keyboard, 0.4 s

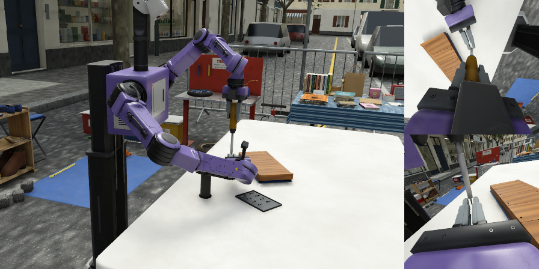R 142 544 1549, -16 7 98, 99 0 17, 10. L 141 367 1559, 0 100 0, -93 0 37, 29. Base. Camera 1392, 1 28 96, 100 -3 0

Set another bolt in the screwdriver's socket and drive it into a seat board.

R> d7 r1 s26 k3 e1 j5 L> d9 r15 w19 x29
